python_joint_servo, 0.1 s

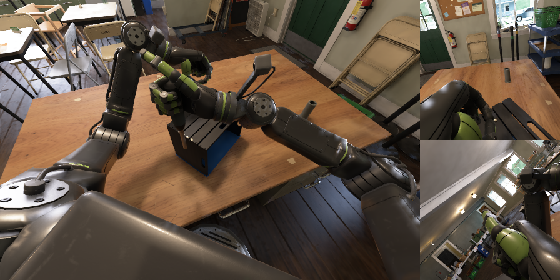R joints 67 10 -71 108 135 -20 26, 248 212 430, -83 55 9, 56 81 16, 0, tips 64 95 80, 22 34 62, 5 32 58, -11 29 54, -28 42 70. L joints 45 33 -5 99 78 -92 8, 510 198 303, -9 -52 -85, -85 48 -20, 0, tips 18 -39 106, 19 -51 108, 6 -44 68, -10 -42 60, -21 -40 55. Torso joints 409. Base. Camera 93 27 609, 56 20 -81, 35 -94 0
right.servo_j([1.168, 0.182, -1.247, 1.890, 2.364, -0.349, 0.459])
right.gripper.move(0.000)
right.move_thumb(0.064, 0.095, 0.080)
right.move_index(0.022, 0.034, 0.062)
right.move_middle(0.005, 0.032, 0.058)
right.move_ring(-0.011, 0.029, 0.054)
right.move_little(-0.028, 0.042, 0.070)
left.servo_j([0.784, 0.584, -0.090, 1.724, 1.365, -1.598, 0.144])
left.gripper.move(0.000)
left.move_thumb(0.018, -0.039, 0.106)
left.move_index(0.019, -0.051, 0.108)
left.move_middle(0.006, -0.044, 0.068)
left.move_ring(-0.010, -0.042, 0.060)
left.move_little(-0.021, -0.040, 0.055)
torso.move(0.409)
base.move(0.000, 0.000, 0.000)

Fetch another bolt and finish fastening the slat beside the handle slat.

right.servo_j([1.173, 0.182, -1.249, 1.891, 2.363, -0.348, 0.461])
right.move_index(0.022, 0.036, 0.062)
right.move_middle(0.005, 0.035, 0.056)
right.move_ring(-0.012, 0.032, 0.050)
right.move_little(-0.028, 0.042, 0.069)
left.servo_j([0.894, 0.531, -0.170, 1.674, 1.437, -1.670, 0.028])
left.move_thumb(0.018, -0.041, 0.105)
left.move_index(0.020, -0.049, 0.107)
